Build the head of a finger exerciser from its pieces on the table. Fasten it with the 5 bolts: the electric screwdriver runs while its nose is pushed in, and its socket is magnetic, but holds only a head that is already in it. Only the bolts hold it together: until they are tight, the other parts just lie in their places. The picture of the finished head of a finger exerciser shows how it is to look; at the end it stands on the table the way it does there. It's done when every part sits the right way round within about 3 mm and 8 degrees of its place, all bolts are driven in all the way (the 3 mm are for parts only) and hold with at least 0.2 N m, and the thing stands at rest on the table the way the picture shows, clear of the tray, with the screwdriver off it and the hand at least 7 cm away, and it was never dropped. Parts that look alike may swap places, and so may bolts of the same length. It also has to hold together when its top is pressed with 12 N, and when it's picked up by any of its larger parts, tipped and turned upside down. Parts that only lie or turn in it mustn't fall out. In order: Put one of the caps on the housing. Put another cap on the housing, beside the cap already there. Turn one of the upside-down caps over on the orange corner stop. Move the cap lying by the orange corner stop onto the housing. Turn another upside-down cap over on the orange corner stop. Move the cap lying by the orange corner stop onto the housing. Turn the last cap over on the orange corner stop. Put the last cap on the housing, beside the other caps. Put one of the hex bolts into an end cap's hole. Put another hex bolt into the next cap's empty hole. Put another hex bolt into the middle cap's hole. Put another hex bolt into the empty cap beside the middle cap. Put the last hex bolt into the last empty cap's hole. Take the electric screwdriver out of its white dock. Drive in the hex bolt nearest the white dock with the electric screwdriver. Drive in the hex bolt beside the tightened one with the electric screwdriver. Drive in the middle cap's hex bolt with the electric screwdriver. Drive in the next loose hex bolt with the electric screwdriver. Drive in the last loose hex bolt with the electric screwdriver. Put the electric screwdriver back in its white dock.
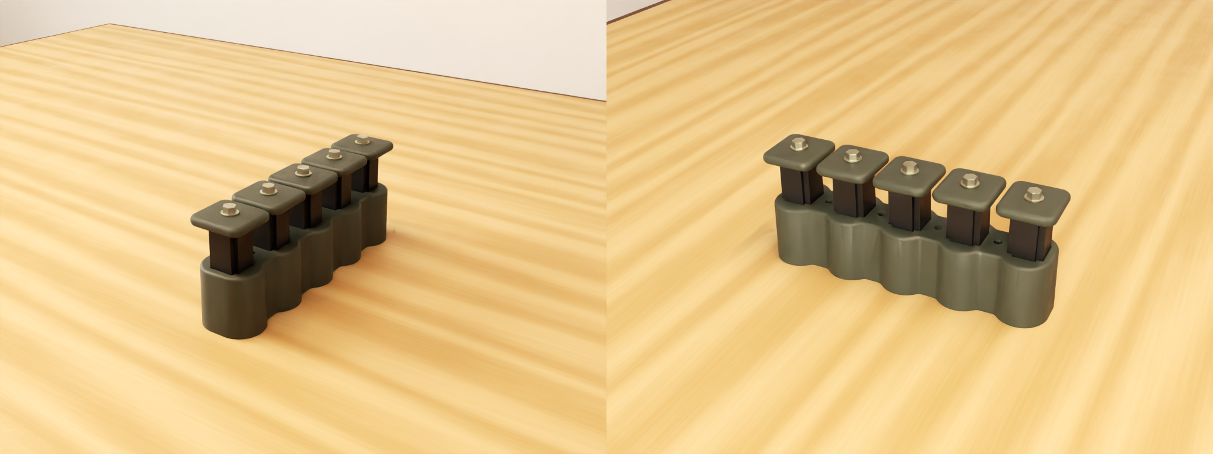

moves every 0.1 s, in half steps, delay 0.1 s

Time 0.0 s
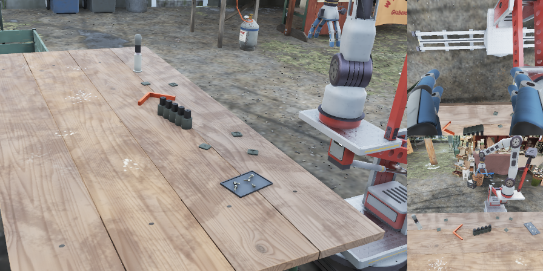C526 R643618754500600500544500410126t518426647i518574647m482574647r482426647e645517667

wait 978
Rt500501500i500499500m500499500r500501500
R493502497500496500500t500504500i500496500m500496500r500504500
R482506492501488498500t500508500i500492500m500492500r500508500
R462512483501476498500t500510500i500490500m500490500r500510500
R443518475501464498500t500510500i500490500m500490500r500510500
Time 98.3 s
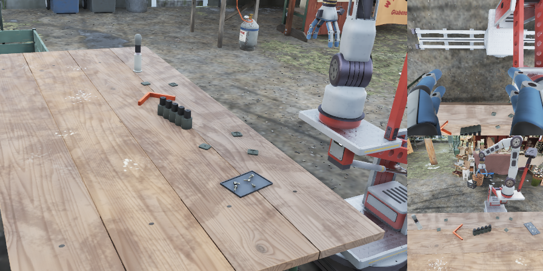C526 R641618753501600500549500413119t518432647i518567647m482567647r482433647e645517667

R425522462502454496500t500508500i500490500m500490500r500510500
R413526454503446497500t500506500i500490500m500490500r500510500
R407528447503442497500t500505500i500489500m500489500r500511500
R410528446505442498500t500506500i500489500m500489500r500511500
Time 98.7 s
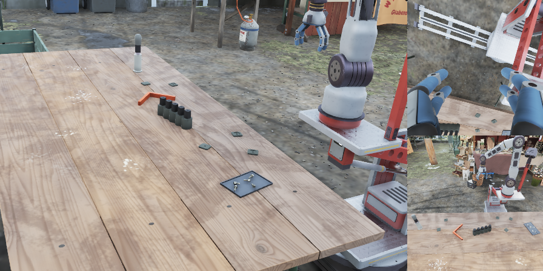C526 R623624743503600503579499438094t518444647i518553647m482553647r482447647e644516661

R412530447504442500500t500507500i500489498m500489498r500511498
R412532447504442500500t500508500i500489493m500489493r500511493
R410536446504442500500t500508500i500489489m500489489r500511489
R409538444504442500500t500508497i500490486m500490486r500510486
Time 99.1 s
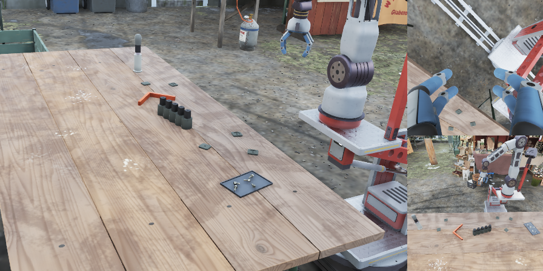C526 R607629734503600507595499470073t518451647i518540643m482540643r482460643e644516659

R409536444504442502500t500508493i500496493m500496493r500504493
R409534439504442502500t500508490i500497494m500497494r500503494
R412534438504442502500t500509489
R413538439504442502500t500504494
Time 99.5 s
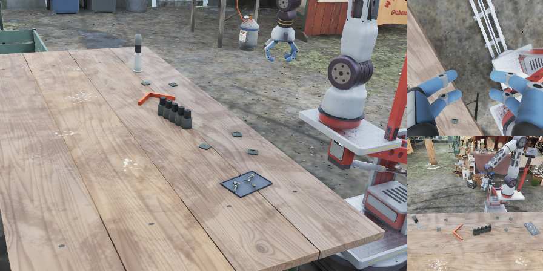C526 R589637722500599511599499511054t518462639i518532632m482532632r482467632e642516661

R414538437503442503500t500502496
R418538434502442505500t500502497
R423538432502442505500t500503499i500498500m500498500r500502500
R427538434505442504500t500504501i500493498m500493498r500507498
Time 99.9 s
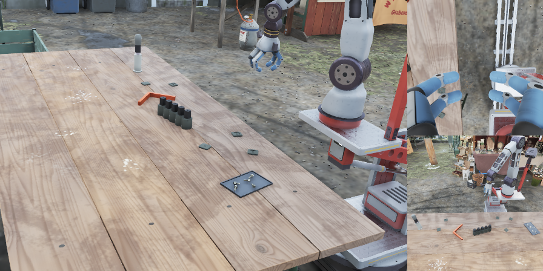C526 R572644708493599513587499550049t518467632i518532630m482532630r482468630e635517664

R425540433504442506500t500507500i500488496m500488496r500512496
R422542434502442505500t500500497i500502500m500502500r500498500
R422544430500442504500t500498497
R426544425502440505500
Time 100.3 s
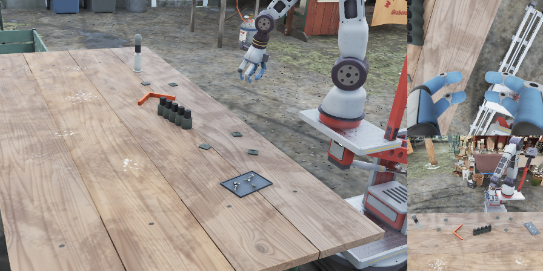C526 R557653694486598511560499580039t518471631i518526629m482526629r482474629e624519665

R430542422501442507500
R431542425499442506500
R433540424499442506500
R437542421499442506500
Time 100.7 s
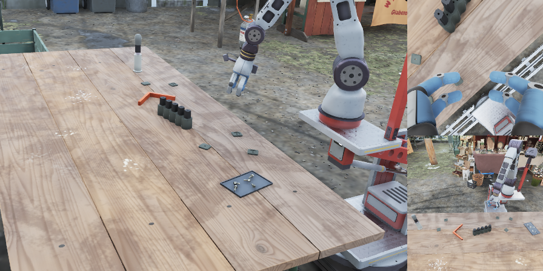C526 R542661679480598505522499598047t518468630i518531630m482531630r482469630e611522664

R442544419499442508500
R446546421497442507500
R449544422498440505500
R449542422498440505500
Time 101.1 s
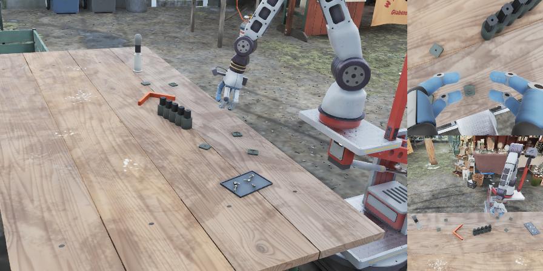C526 R531670662476597495481500598047t518468630i518531630m482531630r482468630e597528661

R450540421498442505500
R452542421495442506500
R454546422496442505500
R455550425496442505500
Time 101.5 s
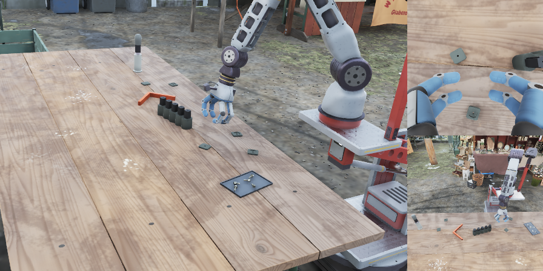C526 R522679645477596484443500582047t518468630i518531630m482531630r482468630e585535656

R459550426496446505500
R464544433494454504500
R475532449495466502500
R484520468497476503500
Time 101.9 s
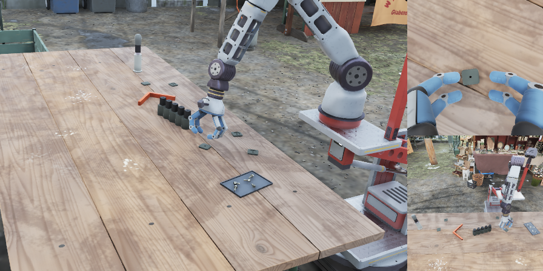C526 R514689629483595474417500555047t518468630i518531630m482531630r482468630e571547650

R493508486
R498502495
R500500500500500500500
hold
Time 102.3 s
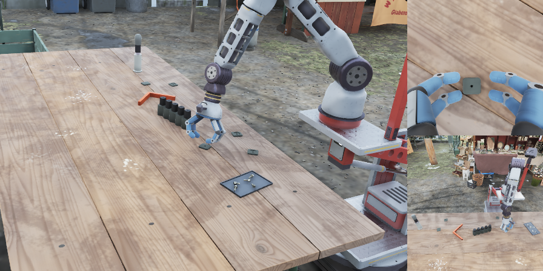C526 R514690627483595472414500551047t518468630i518531630m482531630r482468630e570548649

hold
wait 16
R498500499
R499502497
R501508494
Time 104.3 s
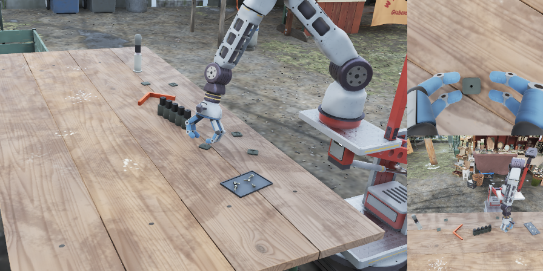C526 R513690627483595472414500551047t518468630i518531630m482531630r482468630e570548649

R500514489
R501518487
R499518487
R501518487
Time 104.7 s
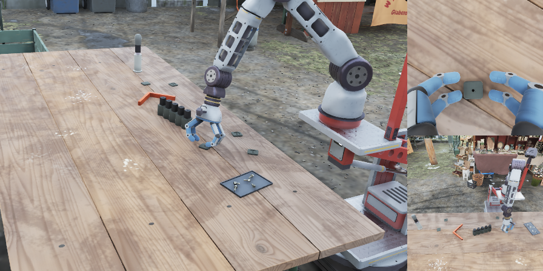C526 R514693625484595472414500551047t518468630i518531630m482531630r482468630e568550648

R500516491
R500512496
R501508498
Rt500502500i500497500m500497500r500503500
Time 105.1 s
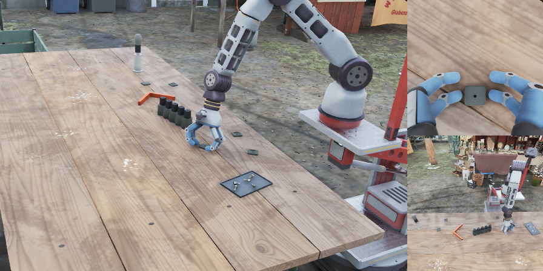C526 R514696624484595472414500551047t518468630i518531630m482531630r482468630e566552646

R500502500t500504501i500496501m500495501r500504501
Rt500504501i500496501r500504501
Rt500505500i500495500m500495500r500504500
Rt500505500i500495500m500495501r500505501
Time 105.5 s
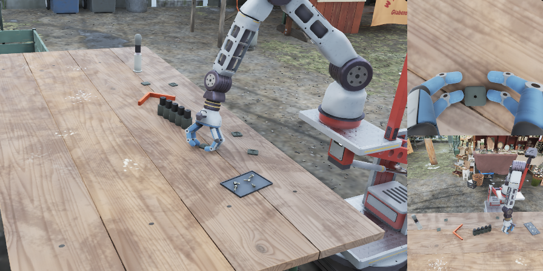C526 R514696624484595472414500551039t518473631i518527631m482527630r482472630e566552646

Rt500499499i500499499m500499500r500501500
Rt500500499i500497499m500497499r500503499
Rt500501498i500496498m500495498r500505498
Rt500503499i500495498
Rt500503500i500496499m500495499r500505499
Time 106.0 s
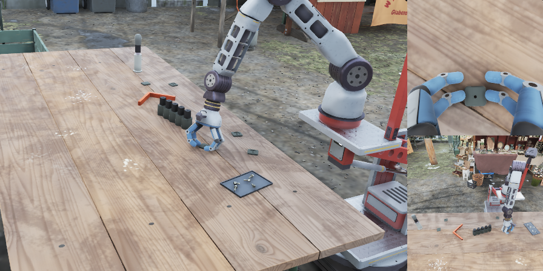C526 R514696624484595472414500551033t518474630i518523630m482525630r482475630e566553646

hold
Rt500501500
hold
R500498500
R500494500
R500488500
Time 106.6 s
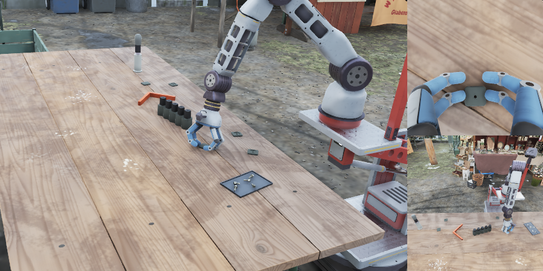C526 R514696624484595472414500551026t518478629i518520629m482525630r482475630e566552646

R500480500
R500476500
R500476500
R500482500
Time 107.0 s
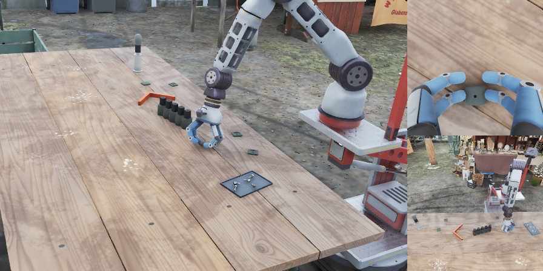C526 R514693624483595472414500551026t518477629i518520629m482524630r482475630e568550647

R500488500
hold
hold
hold
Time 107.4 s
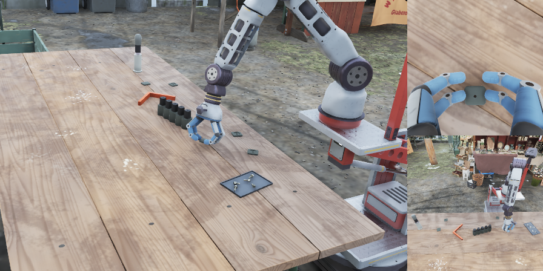C526 R514690624483595472414500551026t518477629i518520629m482524630r482475630e570548647

hold
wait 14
R499498502
R498496504500498500500
R498492505500496500500
